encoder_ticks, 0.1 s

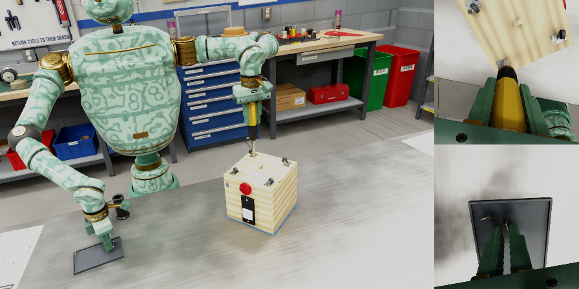R joints 66 23 -93 67 92 -80 -37, 504 -159 22, 0 0 -100, 95 32 0, 9. L joints 97 71 -87 109 131 -115 77, 424 371 317, -1 0 -100, 0 -100 0, 28. Torso joints 378. Base. Camera 1318 51 730, -87 19 -46, 26 96 -9
2798,2313,995,2815,3097,1138,1629,9,3154,2855,1054,3289,3534,734,2924,28,378,0,0,2048

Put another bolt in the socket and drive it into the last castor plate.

2794,2307,996,2804,3092,1144,1623,9,3148,2856,1053,3288,3528,741,2919,0,377,0,0,2048
